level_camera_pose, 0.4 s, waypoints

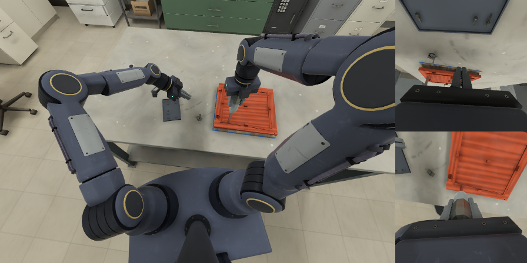R 154 489 382, 0 100 0, 99 0 14, 34. L -51 617 520, 67 74 8, -10 -3 99, 2. Base. Camera 691, 0 89 46, 100 0 0
R538622346500600500599500514034 L487654380567574508490497599002 B500500500

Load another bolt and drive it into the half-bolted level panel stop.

R538623346500600500599500514001 L501650383594531512487499599000
